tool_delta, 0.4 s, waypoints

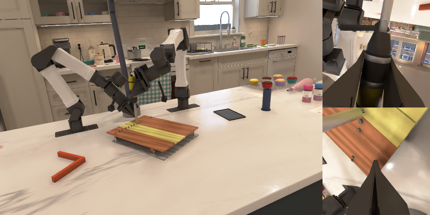R -149 359 1013, 66 76 -2, -76 66 0, 0. L -140 234 948, -92 38 -6, 6 0 -100, 32. Camera 412, -2 30 95, 100 7 0

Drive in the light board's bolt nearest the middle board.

R500500500500500500500 L502500501501500500490
